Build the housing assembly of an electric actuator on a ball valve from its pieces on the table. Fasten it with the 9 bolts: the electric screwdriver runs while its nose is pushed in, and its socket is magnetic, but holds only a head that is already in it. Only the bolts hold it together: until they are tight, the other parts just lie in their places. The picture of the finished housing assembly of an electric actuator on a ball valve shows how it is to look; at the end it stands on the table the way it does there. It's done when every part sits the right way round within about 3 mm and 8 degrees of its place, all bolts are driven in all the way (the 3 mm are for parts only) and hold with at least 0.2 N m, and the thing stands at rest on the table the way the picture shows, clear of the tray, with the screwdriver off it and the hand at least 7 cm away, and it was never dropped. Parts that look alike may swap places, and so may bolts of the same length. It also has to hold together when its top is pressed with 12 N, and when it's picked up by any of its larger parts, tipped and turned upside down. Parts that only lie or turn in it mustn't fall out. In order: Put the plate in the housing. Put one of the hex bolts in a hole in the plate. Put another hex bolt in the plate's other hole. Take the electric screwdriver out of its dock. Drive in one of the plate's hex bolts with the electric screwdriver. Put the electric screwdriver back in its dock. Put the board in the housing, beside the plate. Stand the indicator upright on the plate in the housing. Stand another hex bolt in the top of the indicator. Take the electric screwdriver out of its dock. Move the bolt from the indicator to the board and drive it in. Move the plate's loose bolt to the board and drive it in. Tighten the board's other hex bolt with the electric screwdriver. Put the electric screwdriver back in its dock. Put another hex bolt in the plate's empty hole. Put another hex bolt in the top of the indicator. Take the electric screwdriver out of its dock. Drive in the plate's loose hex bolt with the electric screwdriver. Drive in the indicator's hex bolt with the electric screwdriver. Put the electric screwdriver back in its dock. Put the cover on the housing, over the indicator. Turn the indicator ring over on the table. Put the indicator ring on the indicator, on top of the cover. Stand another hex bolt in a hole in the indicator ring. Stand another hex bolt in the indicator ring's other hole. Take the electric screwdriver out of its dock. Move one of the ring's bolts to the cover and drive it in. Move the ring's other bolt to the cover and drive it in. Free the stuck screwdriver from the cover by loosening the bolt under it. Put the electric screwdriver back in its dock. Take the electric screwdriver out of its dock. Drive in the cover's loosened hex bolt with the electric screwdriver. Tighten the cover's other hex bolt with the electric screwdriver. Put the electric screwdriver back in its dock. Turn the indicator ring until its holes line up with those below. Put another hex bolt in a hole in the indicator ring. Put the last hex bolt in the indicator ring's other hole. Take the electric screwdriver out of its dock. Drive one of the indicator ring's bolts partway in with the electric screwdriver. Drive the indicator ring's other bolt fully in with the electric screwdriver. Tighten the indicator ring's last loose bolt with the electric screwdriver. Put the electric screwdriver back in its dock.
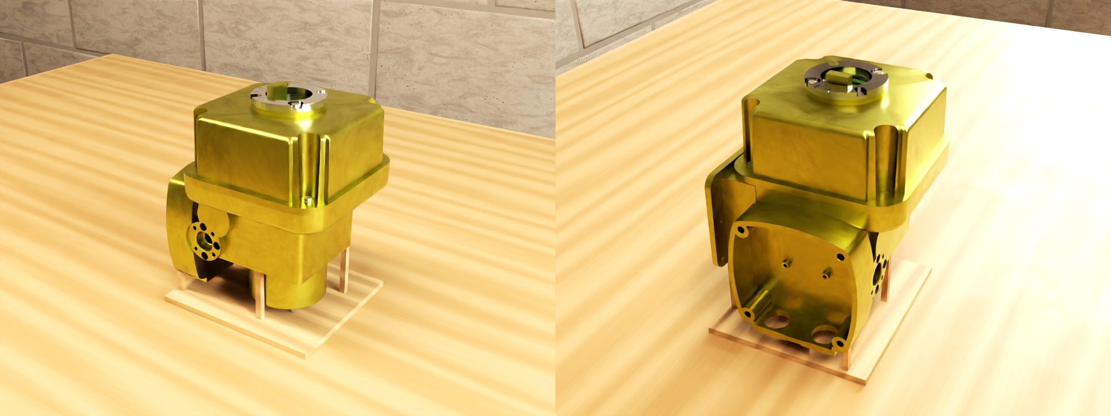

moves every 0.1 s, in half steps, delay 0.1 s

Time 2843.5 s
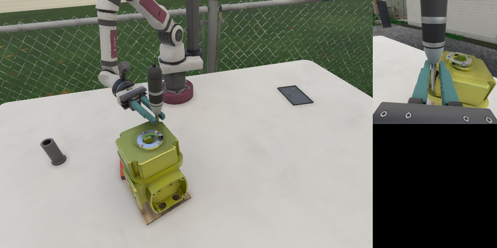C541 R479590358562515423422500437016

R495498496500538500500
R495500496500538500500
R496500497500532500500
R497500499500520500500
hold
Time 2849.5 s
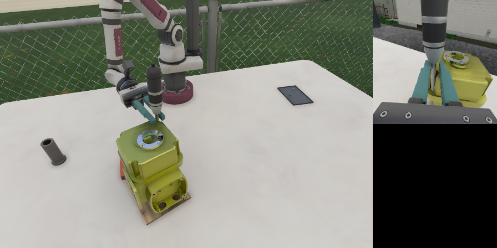C541 R479590358555515418417500445017

R495500496500538500500
R495500498500530500500
hold
hold
hold
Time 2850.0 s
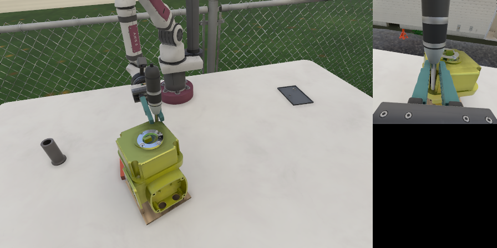C541 R477590358534515407406500466017

R500500500502500499483
hold
R499500498500500500500
R499500498
hold
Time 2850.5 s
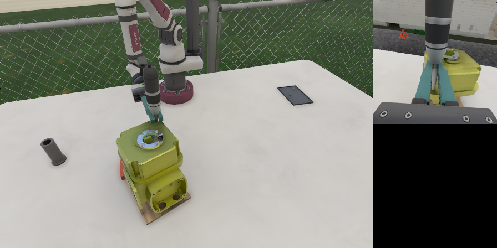C541 R478590358534515407406500466010

hold
hold
hold
R500500500501494497500
R500500500501482497500
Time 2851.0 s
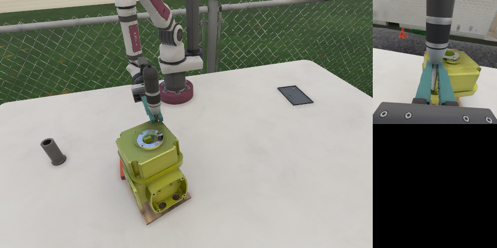C541 R478590358534515407406499465010

R502500499501474497500
R503498501501472497500
R501498502501472497500
R501498502501472497500
R502498504501470497500
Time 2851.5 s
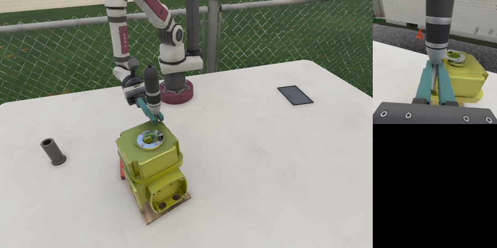C541 R478590358556515419418500443010

R502498504501472497500
R502500504501472497500
R501500502501472497500
R502500504501472497500
R502500504501472497500
